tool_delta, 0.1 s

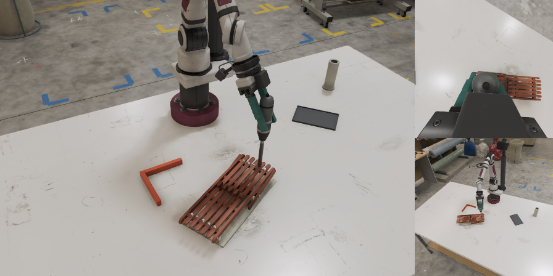R 156 617 823, 38 88 -29, -58 -2 -81, 36. Camera 827, 0 63 78, 100 0 0

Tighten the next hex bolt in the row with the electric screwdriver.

R498499503501499500490
